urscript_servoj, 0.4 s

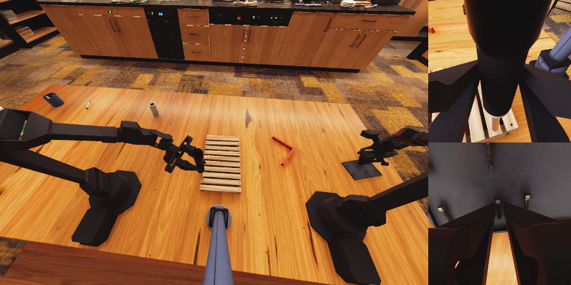R joints -39 12 118 0 50 -49, 332 -693 15, 0 -1 -100, -18 98 -1, 8. L joints 56 -10 136 93 46 61, 146 83 183, -27 -89 -37, -96 29 0, 29. Camera -87 8 659, 58 6 -81, 11 -99 0
servoj([-0.6829, 0.2037, 2.0572, -0.0067, 0.8751, -0.8635]) # right
rq_move(225) # right
servoj([0.9714, -0.1743, 2.3684, 1.6215, 0.8106, 1.0675]) # left
rq_move(143) # left

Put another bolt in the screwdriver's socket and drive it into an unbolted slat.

servoj([-0.6800, 0.2034, 2.0583, -0.0025, 0.8793, -0.8675]) # right
rq_move(253) # right
servoj([0.9713, -0.1647, 2.3767, 1.6369, 0.8106, 1.0391]) # left
rq_move(163) # left
